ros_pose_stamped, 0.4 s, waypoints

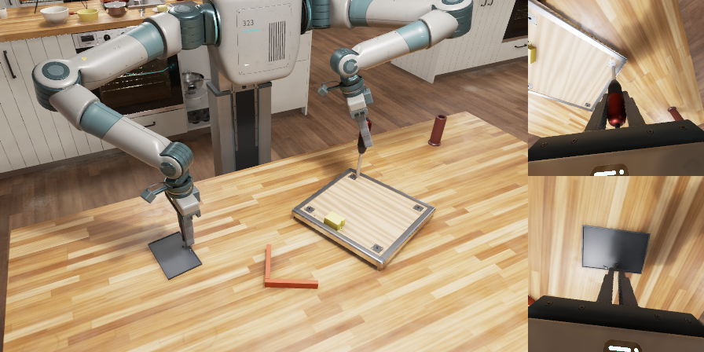R 498 -407 27, 0 1 -100, -99 -12 0, 11. L 466 191 175, 18 32 -93, -87 50 0, 32. Camera 1320 -554 820, -74 34 -58, 42 91 0
right_pose: {position: {x: 0.4980, y: -0.4075, z: 0.0270}, orientation: {x: -0.749, y: 0.663, z: 0.003, w: 0.002}}
right_gripper: {position: 0.0110}
left_pose: {position: {x: 0.4663, y: 0.1908, z: 0.1751}, orientation: {x: -0.491, y: 0.851, z: 0.093, w: 0.161}}
left_gripper: {position: 0.0320}

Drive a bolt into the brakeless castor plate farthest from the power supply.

right_pose: {position: {x: 0.4982, y: -0.4074, z: 0.0269}, orientation: {x: -0.749, y: 0.663, z: 0.003, w: 0.002}}
left_pose: {position: {x: 0.4657, y: 0.1908, z: 0.1776}, orientation: {x: -0.491, y: 0.851, z: 0.092, w: 0.160}}
left_gripper: {position: 0.0228}
